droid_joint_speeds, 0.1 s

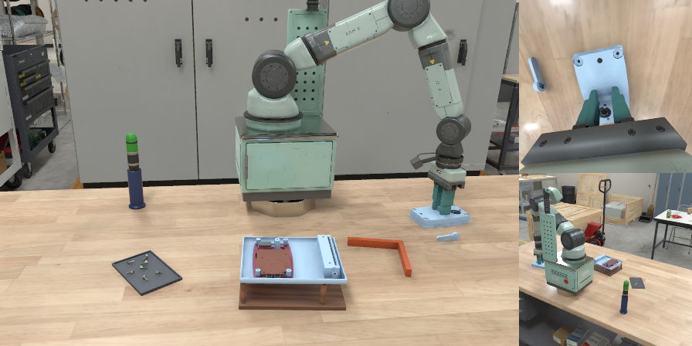R joints -82 58 -13 103 29 22 -50, 143 419 35, 0 0 -100, -99 -13 0, 25. Camera 1257 -218 573, -93 11 -35, 11 99 1

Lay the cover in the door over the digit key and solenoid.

[-0.05, -0.14, -0.11, 0.12, 0.12, 0.07, -0.23, 1.00]
